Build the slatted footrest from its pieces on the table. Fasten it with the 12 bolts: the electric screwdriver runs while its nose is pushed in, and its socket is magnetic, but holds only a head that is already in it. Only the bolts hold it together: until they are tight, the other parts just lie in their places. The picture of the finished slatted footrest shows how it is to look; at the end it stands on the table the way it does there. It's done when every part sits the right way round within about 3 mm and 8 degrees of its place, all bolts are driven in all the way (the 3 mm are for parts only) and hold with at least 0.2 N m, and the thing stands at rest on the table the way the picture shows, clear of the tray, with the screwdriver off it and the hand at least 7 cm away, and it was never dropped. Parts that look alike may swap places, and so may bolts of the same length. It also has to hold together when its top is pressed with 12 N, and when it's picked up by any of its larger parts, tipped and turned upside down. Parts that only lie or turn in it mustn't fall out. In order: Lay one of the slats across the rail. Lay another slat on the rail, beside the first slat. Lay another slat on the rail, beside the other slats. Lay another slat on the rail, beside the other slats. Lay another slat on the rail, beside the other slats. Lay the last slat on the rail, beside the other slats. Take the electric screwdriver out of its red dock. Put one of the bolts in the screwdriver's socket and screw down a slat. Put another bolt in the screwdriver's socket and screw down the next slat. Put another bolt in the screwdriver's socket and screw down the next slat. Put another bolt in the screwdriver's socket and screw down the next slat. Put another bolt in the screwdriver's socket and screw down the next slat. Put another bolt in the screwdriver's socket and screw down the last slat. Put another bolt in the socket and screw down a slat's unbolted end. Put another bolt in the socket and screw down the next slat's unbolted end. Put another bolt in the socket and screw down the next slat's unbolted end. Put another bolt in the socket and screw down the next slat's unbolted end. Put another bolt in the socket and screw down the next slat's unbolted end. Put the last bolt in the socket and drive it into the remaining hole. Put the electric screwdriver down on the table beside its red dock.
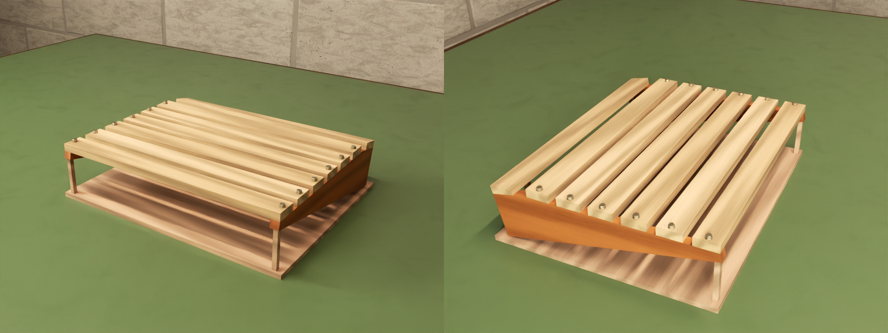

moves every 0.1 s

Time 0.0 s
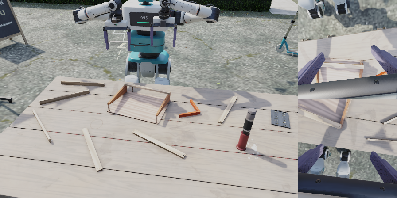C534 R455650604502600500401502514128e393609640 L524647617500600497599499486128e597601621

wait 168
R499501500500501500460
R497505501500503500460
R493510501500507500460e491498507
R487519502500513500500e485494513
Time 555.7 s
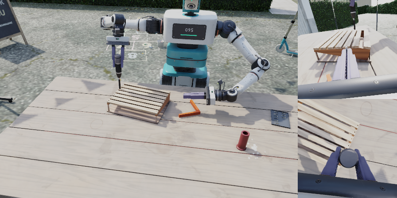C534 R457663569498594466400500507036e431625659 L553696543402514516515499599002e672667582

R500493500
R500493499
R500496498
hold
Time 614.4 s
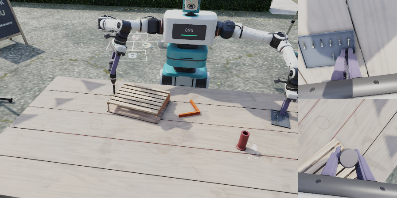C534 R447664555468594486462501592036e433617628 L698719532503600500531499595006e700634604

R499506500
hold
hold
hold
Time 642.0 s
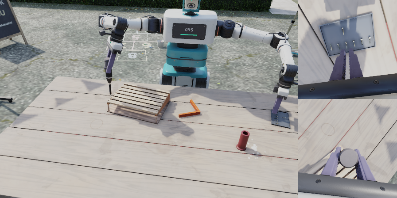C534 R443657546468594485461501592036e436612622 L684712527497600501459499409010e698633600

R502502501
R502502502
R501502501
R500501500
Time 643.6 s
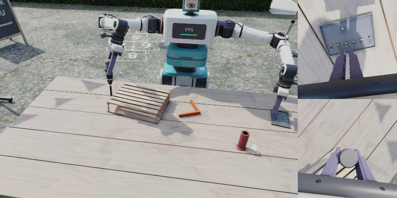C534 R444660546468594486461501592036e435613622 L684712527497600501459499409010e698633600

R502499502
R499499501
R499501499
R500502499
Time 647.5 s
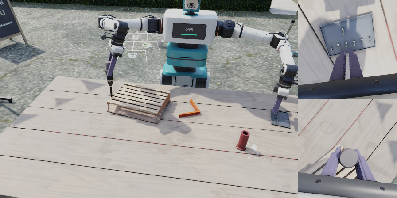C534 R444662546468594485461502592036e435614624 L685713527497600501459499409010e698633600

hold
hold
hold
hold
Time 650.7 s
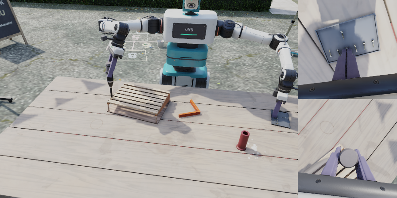C534 R444664546468593485461501592036e435618622 L686719527497600501454499411002e698635599

L499489500500501500500
L495477499500503501500
L489471500499507503500
R499506500 L476477502497516507500
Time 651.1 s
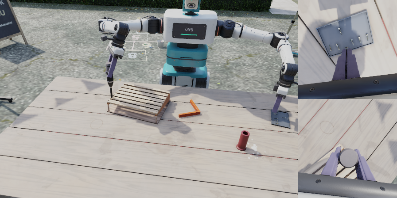C534 R444664546468593485461501592036e435618622 L683710527494600499447496415002e699633600

L464486504496524511500
L459494504496527513500
L458497504496527513500
L457498505495527513500
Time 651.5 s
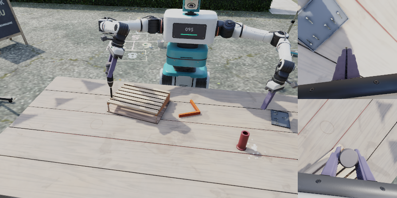C534 R444664546468593485461501592036e435618622 L665707529475597499420479443002e700632602

R500506500 L456497506494528513500
L456497506493528514500
L456498506493527514500
L456497506492526514500
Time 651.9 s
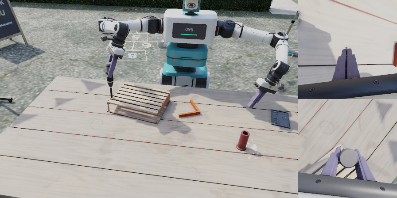C534 R444664546468593485461501592036e435618622 L646706531457590503411458483002e699633601

L455496506490526514500
L455496505488525514500
L455496505488524515500
L455495506487523515500
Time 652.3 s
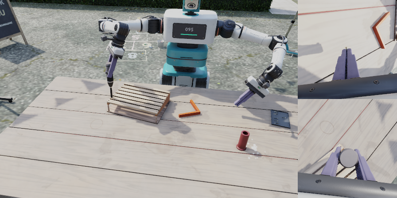C534 R444664546468593485461501592036e435618622 L626704533440580507424440524002e697637598

L455496506485522516500e495508493
L454496506484521516500
L453495506483520517500
L452495506482518517500
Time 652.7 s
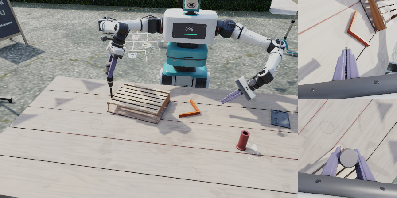C534 R444664546468593485461501592036e435618622 L609702536427567510448435556002e694642595

L451496505480516517500
L450495505479515518500
L451494506479514518500
L451494506478512518500
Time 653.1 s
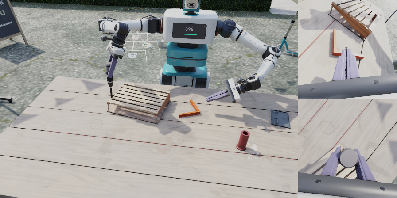C534 R444664546468593485461501592036e435618622 L584700539412547511484450585002e689652592

L451494506478511518500e482529493
L451494506478510519500
L452494506478509519500
L456495506479508517500
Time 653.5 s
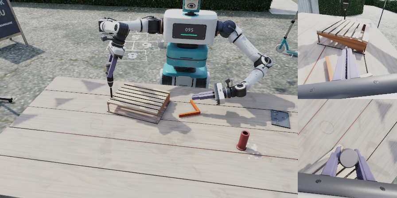C534 R444664546468593485461501592036e435619622 L566697541405527513506476597002e679666589

L463496506482506514500
L474497504488504510500
L484498502493502506500
L493499500496501503500
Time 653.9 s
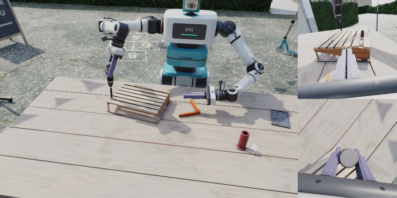C534 R444664546468593485461501592036e435619622 L553695543402514515515498599002e669676588

hold
hold
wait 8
R500505500
R501502500500497501500
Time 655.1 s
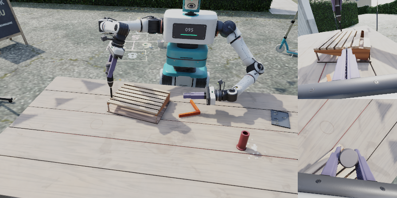C534 R444664546468593485461501592036e435619622 L553696543402514515515499599002e669676588

R502498500500493501500
R501497500500494501500
R501497500
R500495500
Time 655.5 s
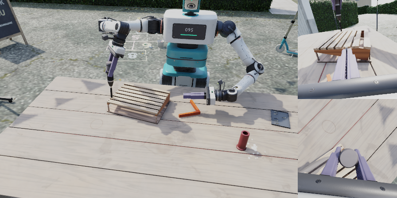C534 R445663546467593483455500589036e435619623 L553696543402514515515499599002e669676588

R500492501
R500491500
R499495499
hold
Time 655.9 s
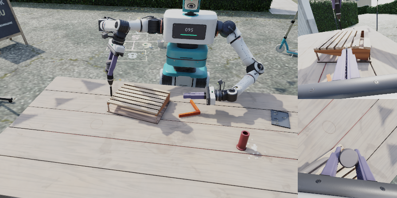C534 R445661546467593483455500589036e435618622 L553696543402514515515499599002e669676588

hold
hold
hold
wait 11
R501495500
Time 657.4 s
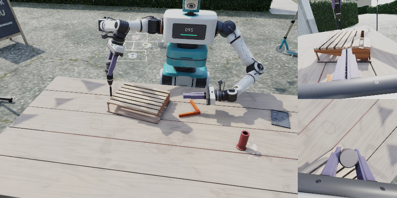C534 R444661546467593483455500589036e435618623 L553696543402514515515499599002e669676588

R502489500
R511482499500496500500
R524477498499492499500
R537475497498488499500
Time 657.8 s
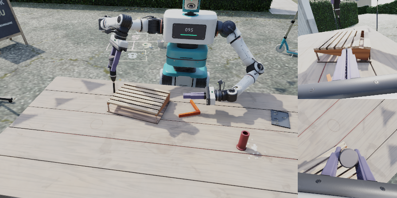C534 R451653545470593480448502586036e436616621 L553696543402514515515499599002e669676588

R545477496498485499500e507487488
R550479496499483499500e508481487
R551479496499482499500
R551481497499482498500e511478487
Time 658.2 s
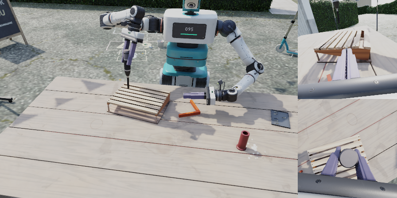C534 R473644543477593471428504569036e439609615 L553696543402514515515499599002e669676588

R552484497499482498500e513477488
R553486497499482499500
R554489497499482500500
R554492497500482500500 L500500500
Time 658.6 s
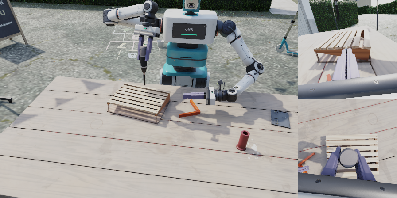C534 R497639542487593465412505547036e446601607 L553696543402514515515499599002e669676588

R555495497500483500500
R554498497500483500500e522490478
R553501497500482500500
R553504497500482500500
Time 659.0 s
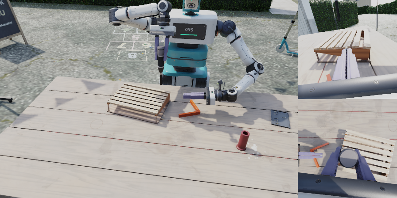C534 R518639541495593464403504526036e456597597 L553696543402514515515499599002e669676588

R554507497500483501500
R553510498501484501500
R553512499501484501500
R547513499500485501500e529500482
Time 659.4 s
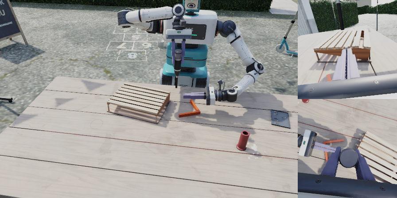C534 R544644541503593465400502498036e470597586 L553696543402514515515499599002e669676588

R540515499500487501500
R526515500500491501500
R511513500
R502508500500499499500
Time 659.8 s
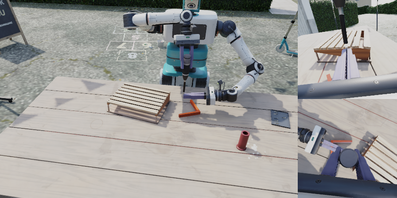C534 R554651540505593465401501487036e478599581 L553696543402514515515499599002e669676588

hold
L500499500
hold
hold
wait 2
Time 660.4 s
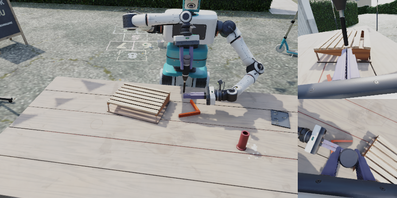C534 R554651540506594465401501487036e477599581 L553695543402514515515499599002e669676588

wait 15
R501500500
R501502499
R501503499
R500503500
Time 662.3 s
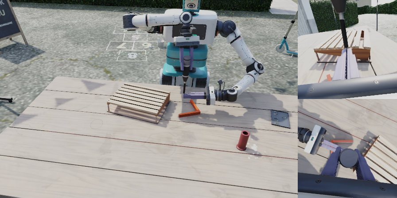C534 R554653540506594465401501487036e478600581 L553696543402514515515499599002e669676588

R500502501
R500502501
hold
R501502500
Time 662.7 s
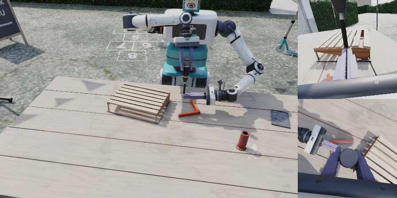C534 R554653540506594465401501487036e477600581 L553696543402514515515499599002e669676588

hold
R501502501
R500503501
R499505501
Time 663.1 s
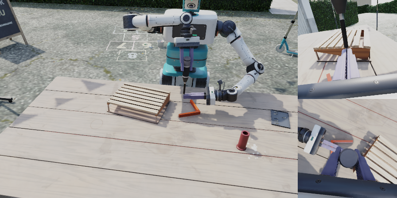C534 R554653540505593465401501487036e478600580 L553696543402515515515499599002e669676588

R500506500
R501506500
R501504499
R499503499
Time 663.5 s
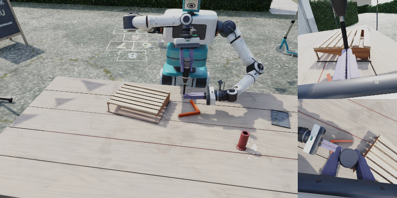C534 R554655540505594465401501487036e478601580 L553696543402515515515499599002e669676588

hold
R501502499
hold
R501501499
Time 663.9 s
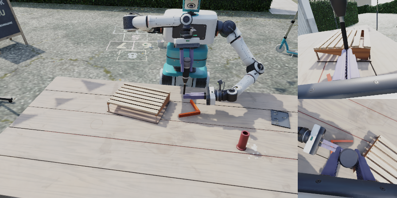C534 R554655540506594466401501487036e478601580 L553696543402514515515499599002e669676588

R499499500
R499497501
hold
hold
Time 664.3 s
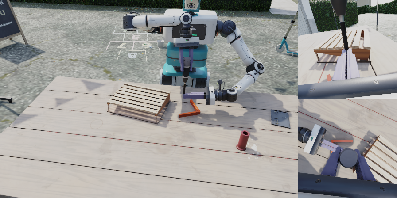C534 R554654540506594465401501487036e478601580 L553696543402514515515499599002e669676588

R500500500
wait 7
L500500500500500500514
L500500500500500500508
hold
hold
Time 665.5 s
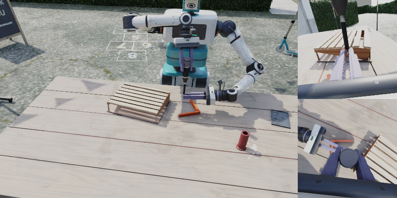C534 R554654540506594466401502487036e477601580 L553695543402514515515499599016e669676588

hold
hold
L501501501
R500494500 L505500500
R499489500 L511500499
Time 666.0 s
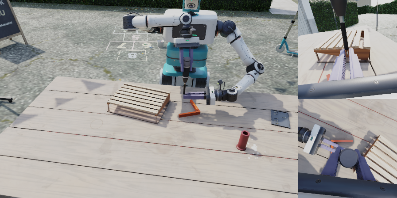C534 R554654540506594465401502487036e477601580 L554696543402514515515499599010e669676589

R492483500500502501500 L520499496502499498500
R482481499500505500500 L529500494506498495500
R468487499500509500500 L536502493513496490500
R455497499500512500500 L540504491519494484500
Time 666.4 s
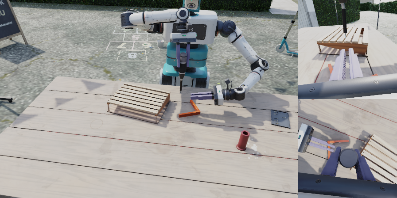C534 R546647539503594465400501495036e473598584 L566696541403520514511488599010e677670590

R449501499500513500500 L543505490521493481500
R448501499500514500500 L544505490522493481500
R448500500500514501500e472502522 L544506490522491481500
R449500500500514501500 L544506490522490482500
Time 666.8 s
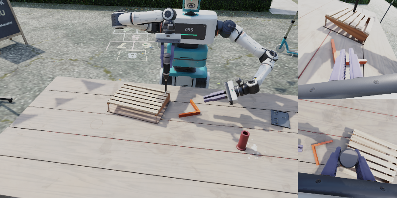C534 R523648539496594465401501515036e459601592 L585698536411543513492456589010e687656590

R449500499500514500500 L543505491521488482500
R449501499500514500500 L542505490521486482500
R449501499500514501500 L542505490520485483500
R449501499500514501500 L542505490519483483500
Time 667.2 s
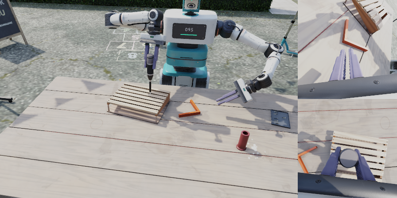C534 R504649538490594466406502533036e448604602 L601700532420559512465438570010e691646591

R449501499500513500500 L541504491517481483500
R450501499500513500500e485505521 L539504491516480484500
R450500499500514500500 L539504491515480484500
R450499499500514501500 L540504491515479484500
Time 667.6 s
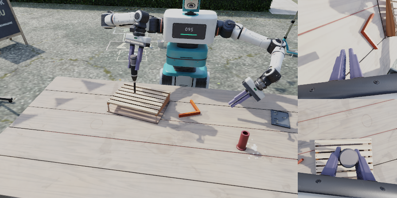C534 R481650537483594469414501551036e441607611 L619702528434574508433436539010e694640593

R450500500500514501500 L538504491514477485500
R450500500500514500500 L538504491512476486500
R450500499500514500500 L538503492511475486500
R451501499500513501500 L537502491511475487500
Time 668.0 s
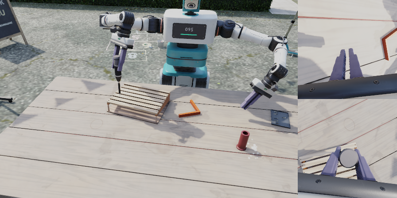C534 R458650537477594474427501568036e438610617 L636704525449586504414449500010e695636594

R458506500500511501500 L537503491510474488500
R468511500500509500500 L537503492508474488500
R482512500500505500500 L537502492507473487500
R493510500499502501500e498501504 L536502491507472488500
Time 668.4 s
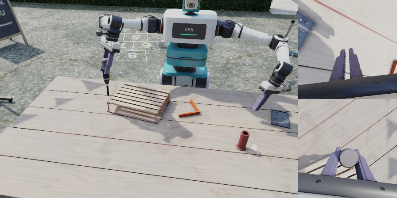C534 R441655537473594478439501579036e436613620 L654705521467595499416471454010e696634595

R499505500 L536503492506472489500
R501501501500500500500 L536502493505473489500
R501499501 L535502494505473488500
L533502493505473488500
